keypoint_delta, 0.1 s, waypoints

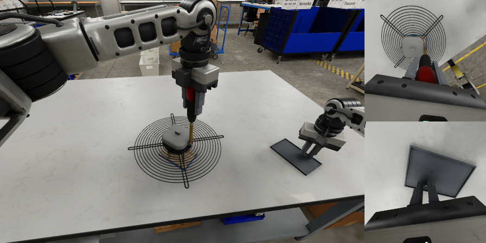R 467 476 377, 1 100 -1, -84 1 54, 14. L 28 249 361, 1 100 0, 67 0 -74, 35. Base. Head 0 40. Camera 1255, 0 64 77, 100 0 0

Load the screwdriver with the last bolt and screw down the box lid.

R500506500500500500500500500 L500486500493500507507500493 B500500500 E495500
